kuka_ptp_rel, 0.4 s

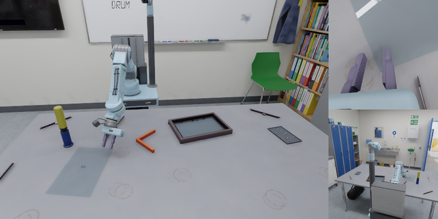R joints 1 53 -6 83 -71 13 -97, 777 -104 810, 61 -30 -74, -44 -90 0, 30. Torso joints 430. Base. Camera 1561 88 1414, -87 11 -48, 12 99 0

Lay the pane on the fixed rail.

PTP_REL {A1 18.45, A2 4.22, A3 20.74, A4 -10.62, A5 2.05, A6 1.01, A7 -27.69}
